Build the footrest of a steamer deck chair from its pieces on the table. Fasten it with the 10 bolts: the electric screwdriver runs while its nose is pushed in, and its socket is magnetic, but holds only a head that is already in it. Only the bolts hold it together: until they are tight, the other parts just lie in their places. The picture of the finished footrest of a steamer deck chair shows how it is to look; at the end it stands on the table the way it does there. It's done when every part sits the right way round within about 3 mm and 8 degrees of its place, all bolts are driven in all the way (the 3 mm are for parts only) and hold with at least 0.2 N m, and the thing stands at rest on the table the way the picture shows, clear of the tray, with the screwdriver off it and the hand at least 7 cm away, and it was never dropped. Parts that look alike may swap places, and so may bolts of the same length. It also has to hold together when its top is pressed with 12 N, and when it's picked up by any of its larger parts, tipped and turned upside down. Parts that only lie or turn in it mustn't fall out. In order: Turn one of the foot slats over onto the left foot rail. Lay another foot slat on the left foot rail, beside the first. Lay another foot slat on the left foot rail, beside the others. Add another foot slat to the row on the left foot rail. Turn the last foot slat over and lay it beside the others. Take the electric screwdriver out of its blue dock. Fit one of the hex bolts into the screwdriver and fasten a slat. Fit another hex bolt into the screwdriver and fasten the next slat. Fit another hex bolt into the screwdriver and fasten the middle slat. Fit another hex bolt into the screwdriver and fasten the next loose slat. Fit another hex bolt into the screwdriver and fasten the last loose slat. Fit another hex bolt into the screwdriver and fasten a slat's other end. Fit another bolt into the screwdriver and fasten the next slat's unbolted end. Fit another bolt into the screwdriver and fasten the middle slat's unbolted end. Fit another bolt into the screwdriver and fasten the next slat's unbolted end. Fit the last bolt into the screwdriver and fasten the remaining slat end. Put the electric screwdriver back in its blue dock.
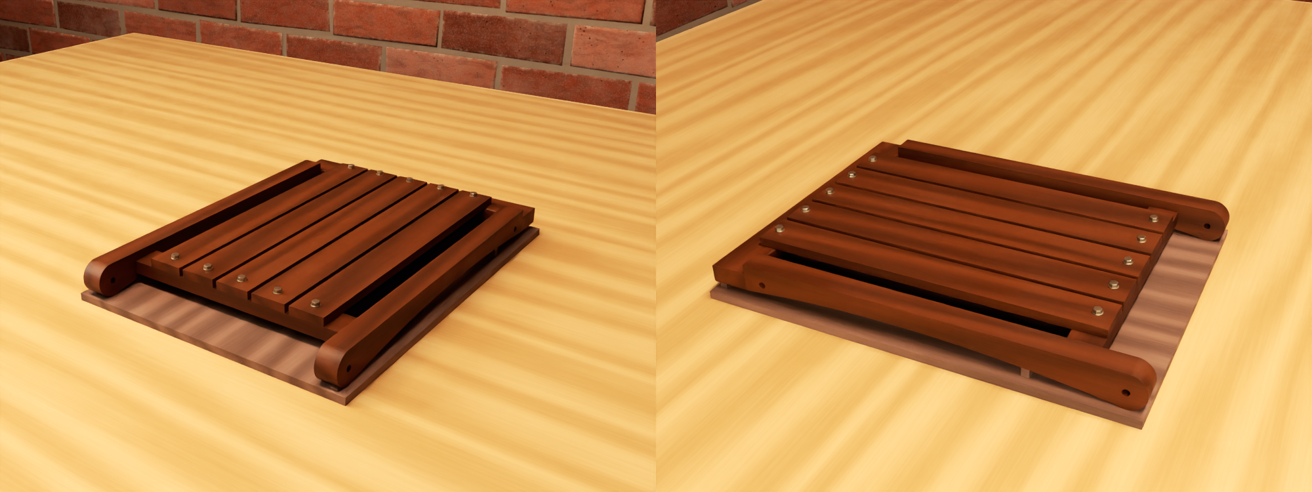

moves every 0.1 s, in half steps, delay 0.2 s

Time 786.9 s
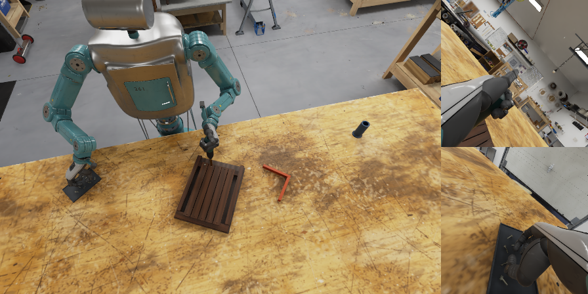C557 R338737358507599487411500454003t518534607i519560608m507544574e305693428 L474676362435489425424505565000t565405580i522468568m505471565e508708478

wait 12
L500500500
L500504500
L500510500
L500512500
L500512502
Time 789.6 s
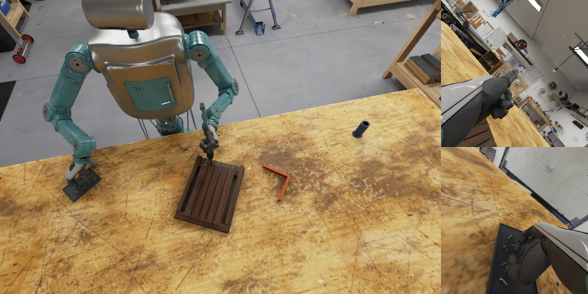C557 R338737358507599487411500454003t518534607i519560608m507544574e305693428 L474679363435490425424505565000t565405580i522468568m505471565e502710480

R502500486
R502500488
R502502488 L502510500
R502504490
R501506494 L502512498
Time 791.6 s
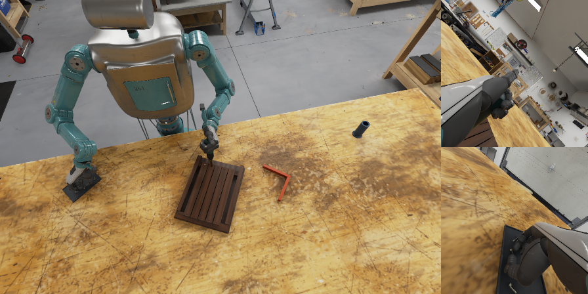C557 R338739354507599487411500454002t518534606i519559608m507544574e308694426 L474680363435490425424506565000t565405580i522468568m505471565e502710481

Ri500495500
hold
Rt500502500
Rt500499500i500499500
Rt501501499i501498499m500500498 L500512498
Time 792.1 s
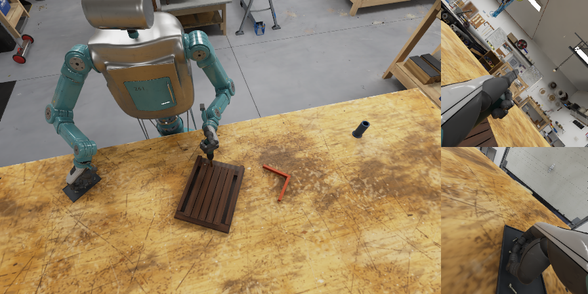C557 R338739354507599487411500454000t517539606i519552608m507544574e308694426 L474680363435490425424506565000t565405580i522468568m505471565e502710481

Rm500500497
Rt500502499i500497499m500500497
R500500500i500498499m500500497e526534525
R500494500m500500497
R500486502500500500500t500501500i500499499 L502510500
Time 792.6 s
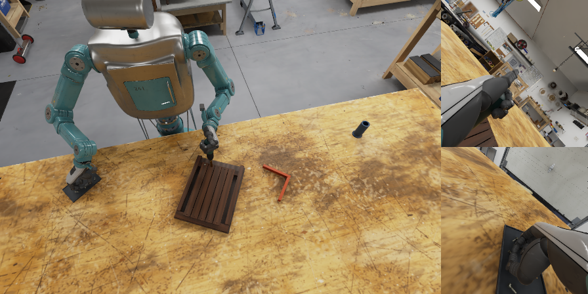C557 R338739354507599487412500453000t518539606i519552608m507544570e310697428 L474680363435491425424506565000t565405580i522468568m505471565e501710481

R500478498
R500480498m500500501
R500488498
hold
L502512498499500504500
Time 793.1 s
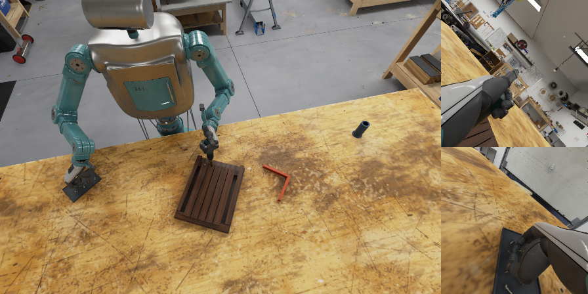C557 R338735354507599487412500453000t517539606i519552608m507544569e311698428 L474680363435491425424506565000t565405580i522468568m505471565e501710481

hold
hold
L502508498
L502500498
L492498499498500498500
L468506497501500484500
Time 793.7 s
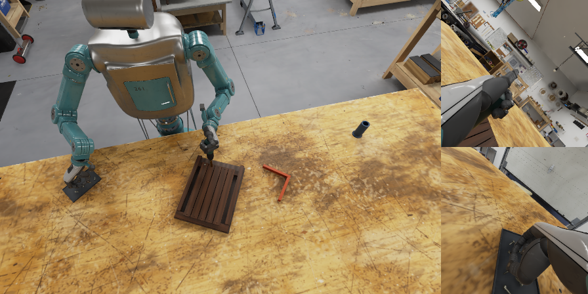C557 R338735354507599487412500453000t517539606i519552608m507544569e311698428 L474680363435491425424505565000t565405580i522468568m505471565e502710481

L448518496503500472500e488506488
L438524494502500466500
L440528494502500464500
L440532494504500464500e484508485
L448526496503500470500
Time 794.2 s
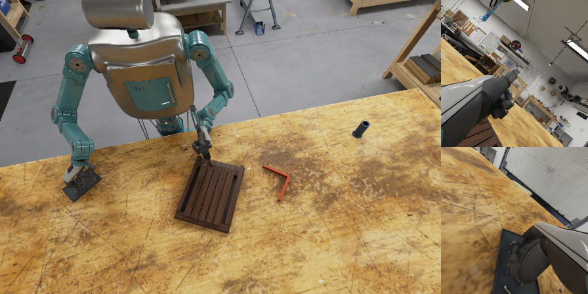C557 R338735354507599487412500453000t517539606i519552608m507544569e311698428 L463683362435505425427521565000t565405580i522468568m505471565e499712477

L468508497501502484500
L486494500
L496490501500500500500
hold
hold
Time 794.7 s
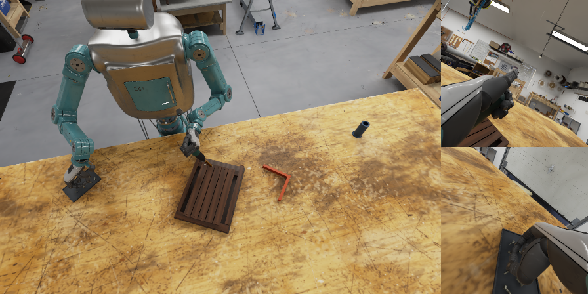C557 R338735354507599487412500453000t517539606i519552608m507544569e311698428 L454686361436517425432532566000t565405580i522468568m505471565e497713474

hold
L500500500
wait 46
R500496500 L498492500
R502492500 L494484499
R507484497499498496500 L488476498500502498500
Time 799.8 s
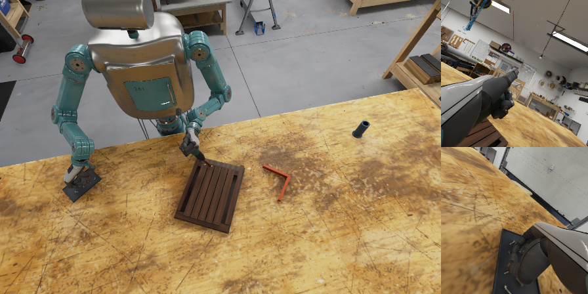C557 R338735354507599487412500453000t517539606i519552608m507544569e311698428 L454686361436517425431532565000t565405580i522468568m505471565e496713474

R513480492497494491500 L481470495e507498469
R522476487496492487500 L475466490502502502500
R529474486495490483500 L470468485501504504500
R537474482493488479500 L466472482501506504500
R544476479492484474500 L469476481501506504500e489500458
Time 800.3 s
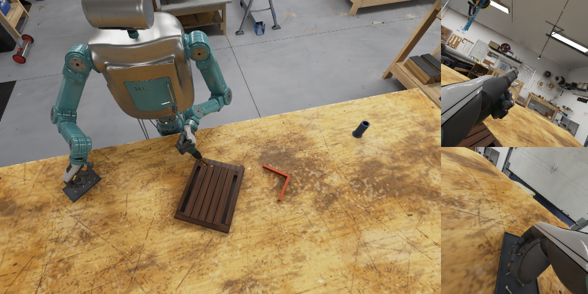C557 R342730352515598485414505450000t517539606i519552608m507544569e311697427 L450679360435516426432531566000t565405580i522468568m505471565e495713466

R548478480488482472500 L467478480501506506500e486500459
R548482480489482470500 L466478482501504506500
R548484481489484470500 L464478482501504506500
R547484483489486470500e501504506 L467478480501506504500e482496461
R547484485489486470500 L465478478501506504500e493492456
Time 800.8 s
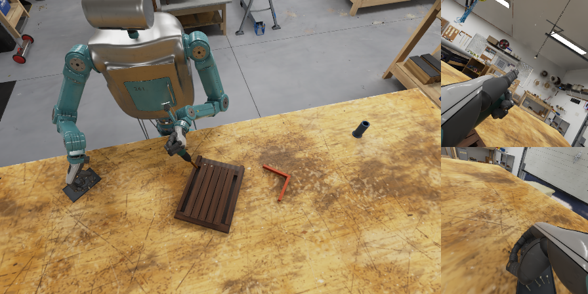C557 R355724346540590481425520436000t517539606i519552608m507544569e312698427 L441672355431511429433527569000t565405580i522468568m505471565e490714456

R545486485488484472500i500498499 L465478478501506506500e502488452
R545488487486484471500 L467478480501506506500e506486450
R546488489485486469500 L469480481503506507500e508484451
R546488491487486469500 L469478481503506507500e506480450
R544490491487486469500 L467478480501504504500e504478452
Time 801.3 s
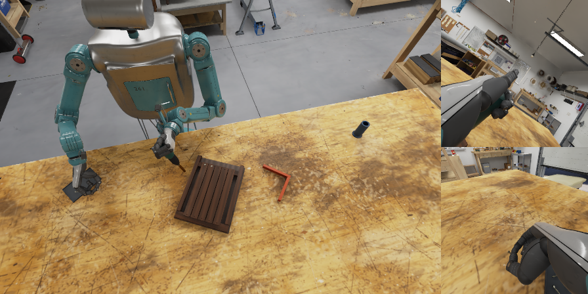C557 R368720342565573479442530424000t517539606i519552608m507544569e313700430 L431667349426507433435522573000t565405580i522468568m505471565e488711444

R544490491486486471500 L465478480501504504500e493482456
R544492493484486471500 L465478478501506506500
R543492495484486471500 L467478478501506506500
R543492495484486471500 L467478480501506506500e476488472
R545492497485486469500 L466480482501506506500
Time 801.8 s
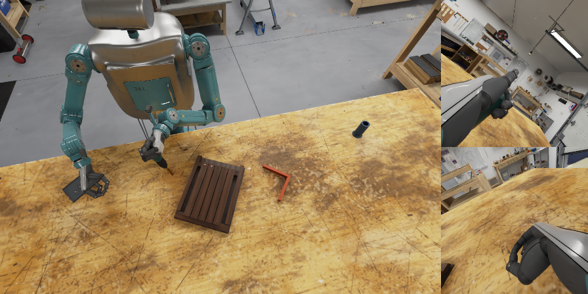C557 R381716340584551481461532414000t517539606i519552608m507544569e316703433 L422661344423502436438517576000t565405580i522468568m505471565e484707434

R545494497485486469500 L467478480501504506500
R543494497484486471500 L465480480501504504500e474486471
R543492497484486471500 L465478480501506504500
R543494497484486471500 L467478480501506506500
R541494497484486473500 L467478480501506506500
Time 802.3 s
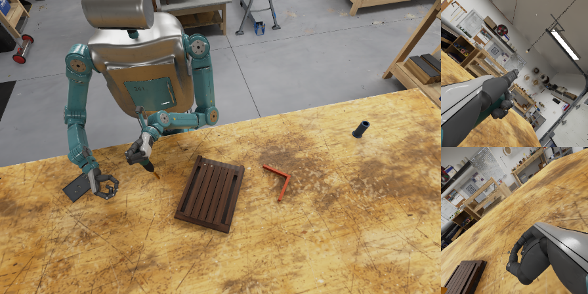C557 R394713339596524488481527406000t517539606i519552608m507544569e318704432 L413656339420497440440513579000t565405580i522468568m505471565e477703427

R539496496484488473500 L465478480501504506500e483480471
R541496497483488471500 L465478480501504506500e491474466
R543494499483486471500 L467480480501506506500e498470465
R542492501482486473500 L469482481501506506500e500470465
R538488502484488477500 L474488484501504504500e500474474
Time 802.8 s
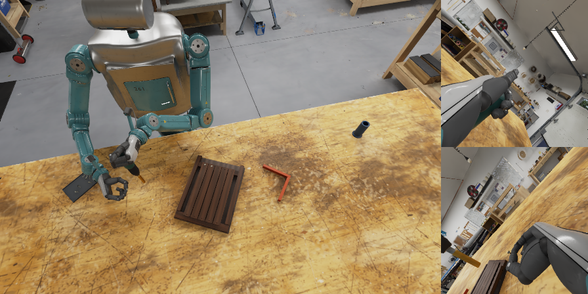C557 R405711338600497498499515401000t517539606i519552608m507544569e331709429 L403650333417491444444509582000t565405580i522468568m505471565e472698420

R532486501487490480500 L480494487502502502500e499480482
R524484502490494484500 L487498492e502486486
R518488501494496489500 L492502497500502500500e508492491
R510490500495496495500
R504490499498498498500 L500500500
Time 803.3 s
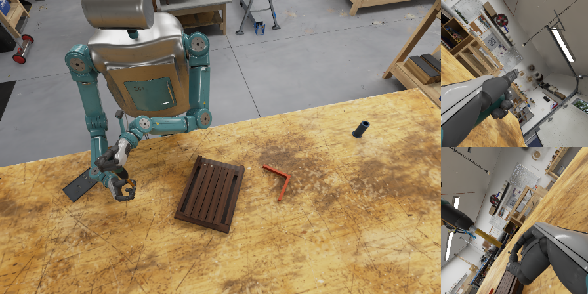C557 R413707339597479508509502400000t517539606i519552608m507544569e346712427 L397648330416488447446506584000t565405580i522468568m505471565e472693415

hold
hold
R500500502
hold
hold
hold
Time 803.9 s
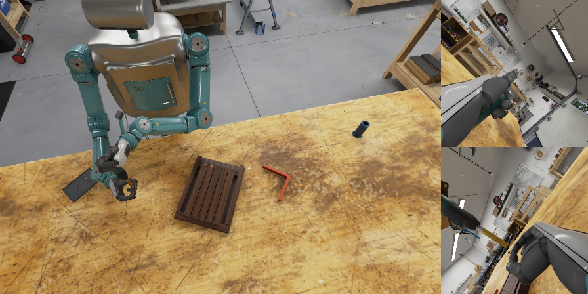C557 R414706339597478510510501401000t517539606i519552608m507544569e346712427 L397648330416488447446506584000t565405580i522468568m505471565e472693415

hold
L500498500
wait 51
R498498500t501502499i501497498
R494496497500504500500t501504498i501495497m500500498
R491496494500508500500t501505498m500500497
R489496494500508500500i501495497
R492496497500508500500m500500497
R496496497i501494496m500500497
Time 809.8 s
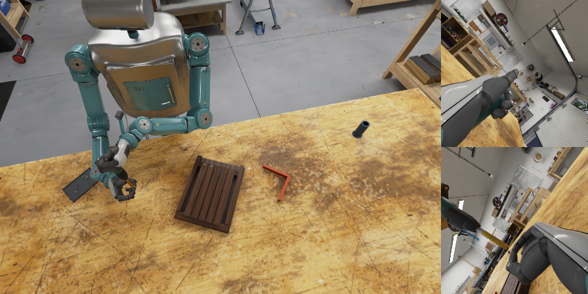C557 R413705338597478506507501400000t518539606i519551608m507544567e346712428 L397648330416488447446506584000t565405580i522468568m505471565e472693415

Rm500501498
Rm500501498
hold
hold
hold
hold
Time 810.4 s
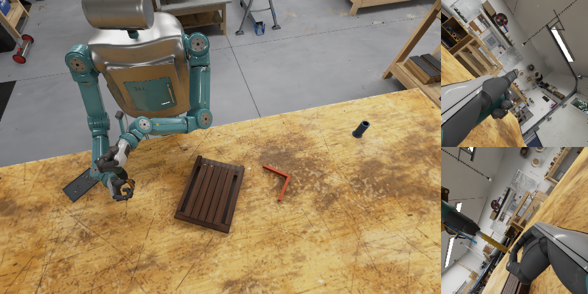C557 R412704337597478504504501400000t518539606i519551608m507545563e345712429 L397648330416488447446506584000t565405580i522468568m505471565e472693415

hold
hold
hold
hold
hold
hold
hold
hold
hold
hold
hold
hold
hold
hold
hold
Rt500505497
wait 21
R500500500498500502500
R498500500491502503500
R498498502488504502500
R500498502
Rt499505498
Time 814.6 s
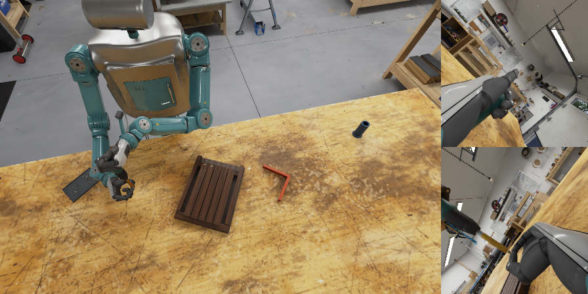C557 R412704337598479504503497400000t518539606i519551608m507545563e347712429 L397648330416488447446506584000t565405580i522468568m505471565e472693415

R500496500
R500496500
R500496500
hold
R500496500
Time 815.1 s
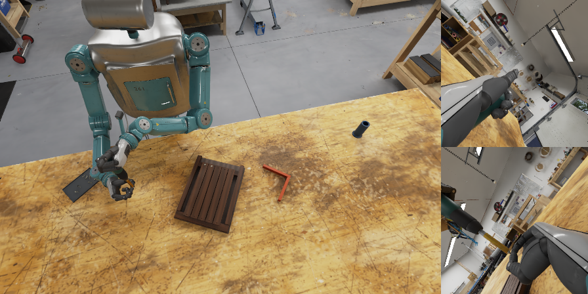C557 R412704337598479503502495400000t517539606i519551608m507545563e347712429 L397648330416488447446506584000t565405580i522468568m505471565e472693415

hold
hold
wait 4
Rt500504498i501495497
Rt500503498
Ri501496497
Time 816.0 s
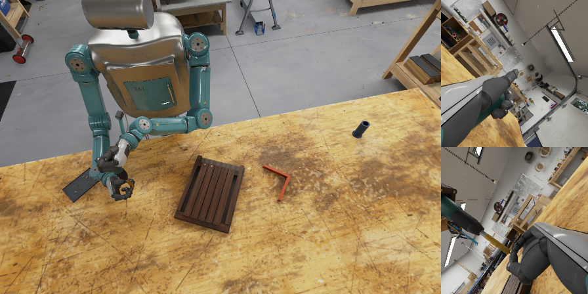C557 R412703337598479503502495400000t517539606i519551608m507545563e347712429 L397648330416488447446506584000t565405580i522468568m505471565e472693415

Rt500502499m500500501
R500502500
R500508500i500497498m500500502
R500510500
Rm500500502
Ri501497498
hold
Rm499499501
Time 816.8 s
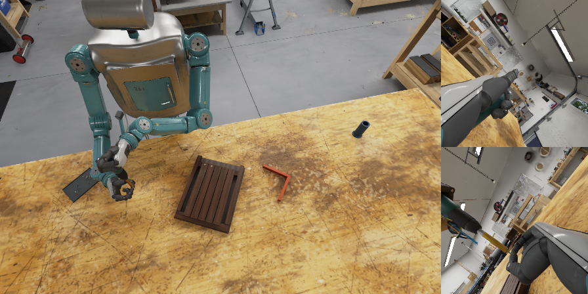C557 R412705337598479503502495400000t517539606i519551608m507545566e347713429 L397648330416488447446506584000t565405580i522468568m505471565e472693415

R500500502t500502499
Rt500501500i500499500m500500501
R500500500t500499500i500501500m501501499
hold
Rt500498500i500502500
Rt500495500i499507500m500499503
Ri499507500m499499505
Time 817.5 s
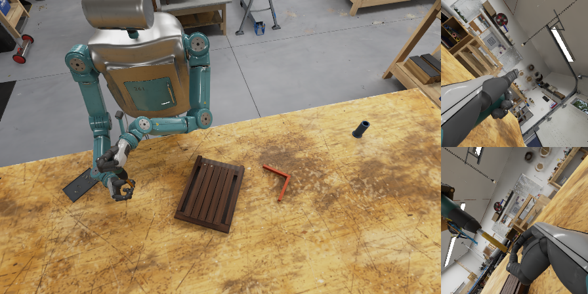C557 R412705337598479503502495400000t517538607i520552608m507545565e347713429 L397648330416488447446506584000t565405580i522468568m505471565e472693415

Rt501498500i499505500m499500506
Rm499500505
hold
Rm500500502
hold
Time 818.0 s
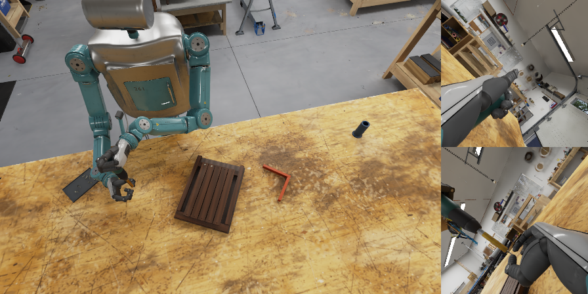C557 R412705337598479503502495400002t518534606i518560608m506544573e347713429 L397648330416488447446506584000t565405580i522468568m505471565e472693415

Rm500500501
hold
hold
hold
hold
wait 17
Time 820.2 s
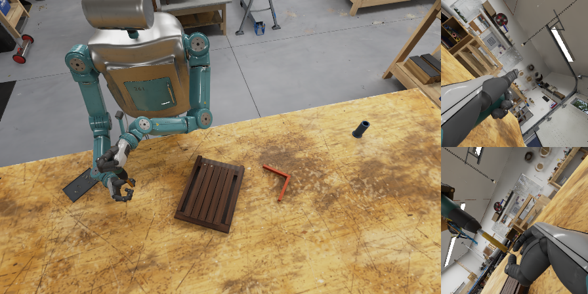C557 R412705337598479503502495400002t518534606i518560608m506544574e347713429 L397648330416488447446506584000t565405580i522468568m505471565e472693415

hold
hold
hold
hold
hold
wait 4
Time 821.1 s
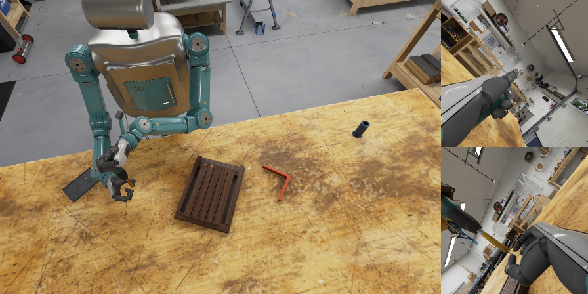C557 R412705337598479503502495400002t518534606i518560608m506544574e347713429 L397648330416488447446506584000t565405580i522468568m505471565e472693415

hold
hold
hold
hold
hold
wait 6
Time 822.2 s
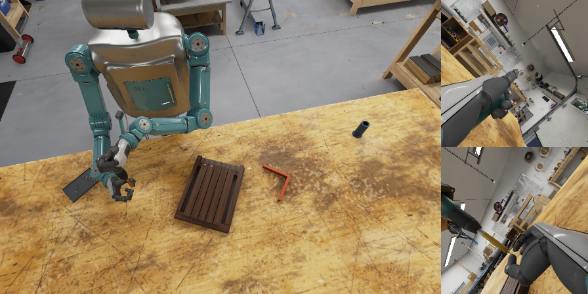C557 R412705337598479503502495400002t518534606i518560608m506544574e347713429 L397648330416488447446506584000t565405580i522468568m505471565e472693415

hold
hold
hold
hold
hold
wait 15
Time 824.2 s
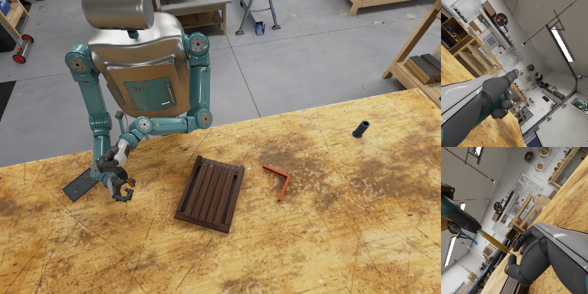C557 R412705337598479503502495400002t518534606i518560608m506544574e347713429 L397648330416488447446506584000t565405580i522468568m505471565e472693415

hold
hold
hold
hold
hold
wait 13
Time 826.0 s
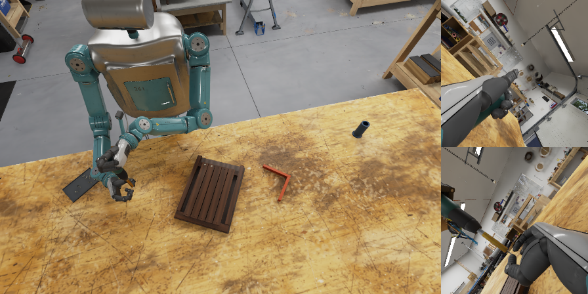C557 R412705337598479503502495400002t518534606i518560608m506544574e347713429 L397648330416488447446506584000t565405580i522468568m505471565e472693415

hold
hold
hold
hold
hold
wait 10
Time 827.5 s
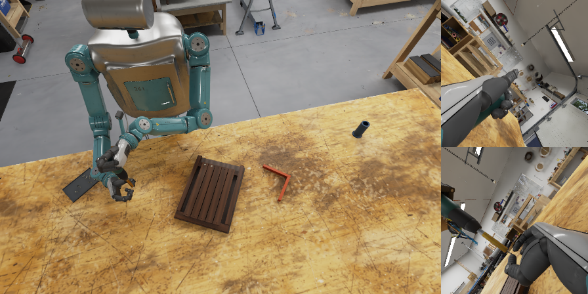C557 R412705337598479503502495400002t518534606i518560608m506544574e347713429 L397648330416488447446506584000t565405580i522468568m505471565e472693415

hold
hold
hold
hold
hold
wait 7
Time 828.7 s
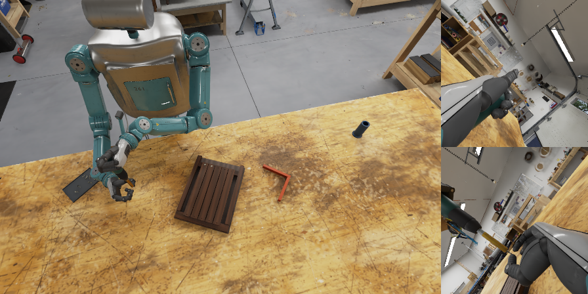C557 R412705337598479503502495400002t518534606i518560608m506544574e347713429 L397648330416488447446506584000t565405580i522468568m505471565e472693415

hold
hold
hold
hold
hold
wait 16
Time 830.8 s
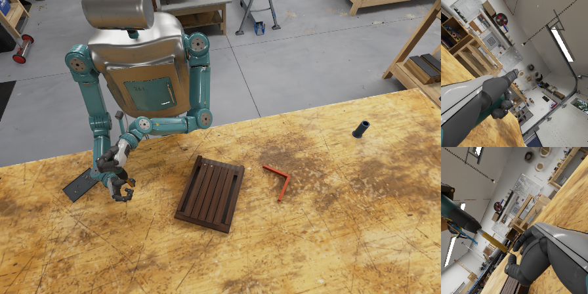C557 R412705337598479503502495400002t518534606i518560608m506544574e347713429 L397648330416488447446506584000t565405580i522468568m505471565e472693415

hold
hold
hold
hold
hold
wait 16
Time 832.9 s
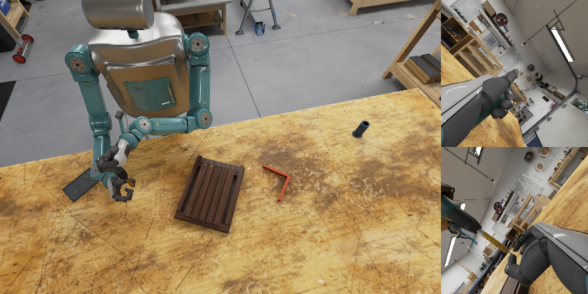C557 R412705337598479503502495400002t518534606i518560608m506544574e347713429 L397648330416488447446506584000t565405580i522468568m505471565e472693415

hold
hold
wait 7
R498502500 L500496500e507494495
R492504501500500502500 L502490502e512490490
R486506500497498504500 L510486504e522486487
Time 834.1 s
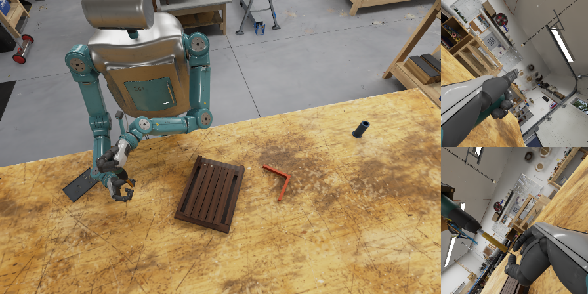C557 R412705337598479503502495400002t518534606i518560608m506544574e347713429 L397648330416488447446506584000t565405580i522468568m505471565e472693415

R480508501494496509500 L519486507498498498500e534488489
R478504500489490516500 L532488513494498499500
R481498503483484528500 L548496518492498499500e546510514
R487490504478478535500 L557504522492498499500
R493486507475474540500 L561508524492498499500e554516529
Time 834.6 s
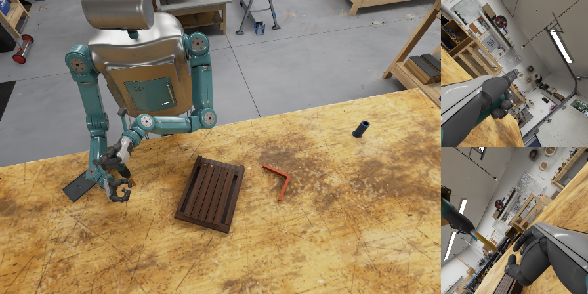C557 R407707337599489509508490401002t518534606i518560608m506544574e341711426 L403646332417486447445509583000t565405580i522468568m505471565e480692415

R490486509473470542500 L561510524492498499500
R488490510471466540500 L561510524492498499500
R484496510469464538500 L563512525494498497500
R478498511470464536500 L561512524494498497500
R472500512470462534500 L561512524494498499500
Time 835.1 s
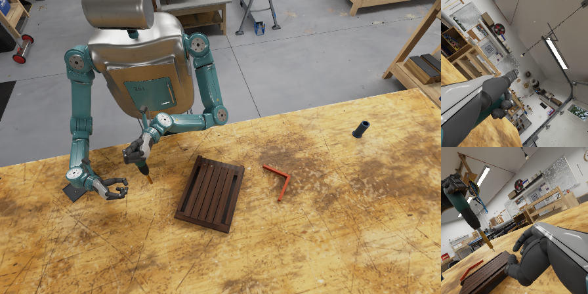C557 R404705341590529532540475412002t518534606i518560608m506544574e330701413 L419648338418483446444515581000t565405580i522468568m505471565e494698424

R468504511470458532500 L561514526496498499500
R464506510469456529500 L561514524498496500500
R458508511469456527500 L561516522498496500500e539508547
R451510514470456523500 L559516524498496500500e541506547
R447512514470454521500 L561516526500496500500
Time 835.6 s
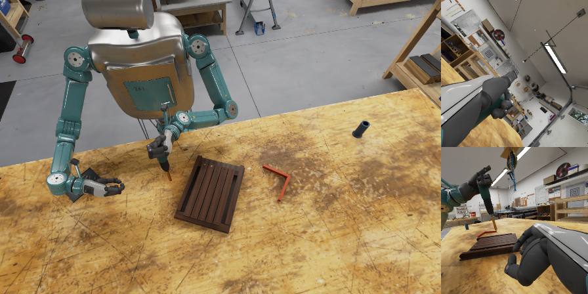C557 R395708344561564547576471441002t518534606i518560608m506544574e328689401 L436652344419481444441518579000t565405580i522468568m505471565e505701437

R441516513470452521500 L563516527502496500500
R435520514470450519500 L563518525502496500500
R432524517471450516500 L559520524502496498500
R428526519471450514500 L557520524504496499500
R426530520471452514500 L557520526506494501500e515502559
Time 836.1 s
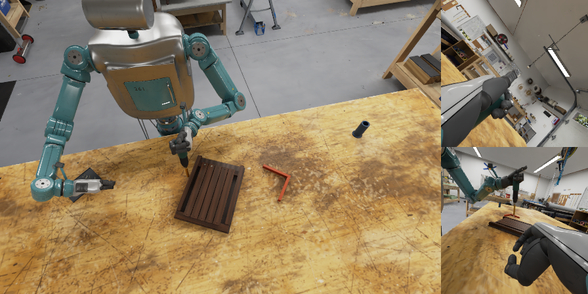C557 R378713348526585545597477487002t518534606i518560608m506544574e326681395 L453657351421481441438518577000t565405580i522468568m505471565e515702451

R421536524472452512500 L559522526508494501500
R420540527474452508500e464490512 L559524526508494499500
R424540530477454506500e452488519 L557524526508494499500
R430540533477458506500 L553526523510494500500e514492553
R436544534479462505500 L551528523510494500500e510490552
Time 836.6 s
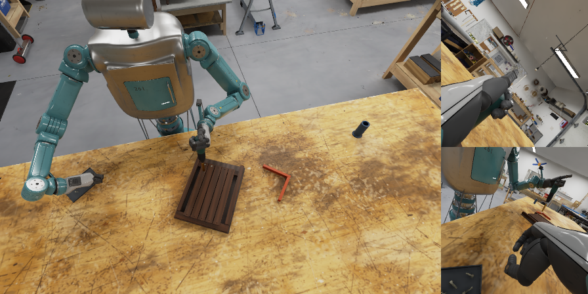C557 R357723354501596528593489534002t518534606i518560608m506544574e318678397 L469663357425484436434513574000t565405580i522468567m505472565e521700466

R448546530485470504500 L543530519510494500500
R465542518489480502500 L532530513508496499500
R480534509494490501500 L519524507506498501500
R491524503498496500500 L510518504
R498514500 L504510501
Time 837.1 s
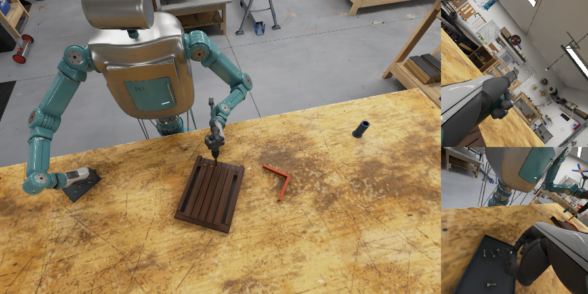C557 R343734360492599512581499559002t518534606i518560608m506544574e311679404 L480671362427489432431507572000t565405580i522468567m505472565e522698477

L500506500
R502500500
hold
hold
hold
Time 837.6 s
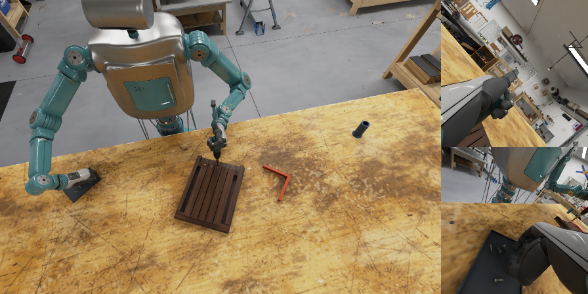C557 R342737360492599511580499560002t518534606i518560608m506544574e311679404 L481673362428488432431506572000t565405580i522468567m505472565e521699478

hold
hold
L500498500
hold
hold
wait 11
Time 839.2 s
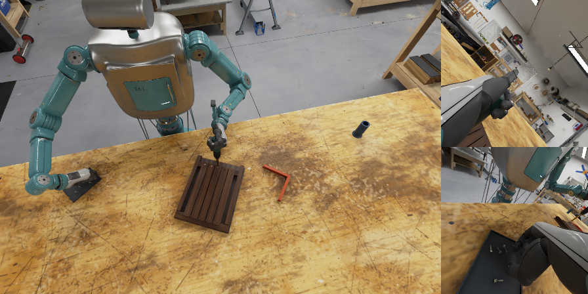C557 R343737360492599511580499560002t518534606i518560608m506544574e311679404 L481673362428488432431506572000t565405580i522468567m505472564e521699478

hold
hold
hold
hold
hold
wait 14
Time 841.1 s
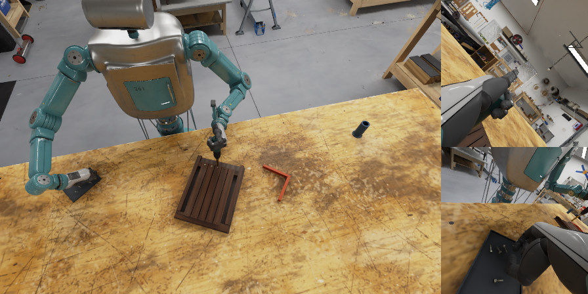C557 R343737360492599511580499560002t518534606i518560608m506544574e311679404 L481673362428488432431506572000t565405580i522468567m505472564e521699478

hold
hold
hold
hold
hold
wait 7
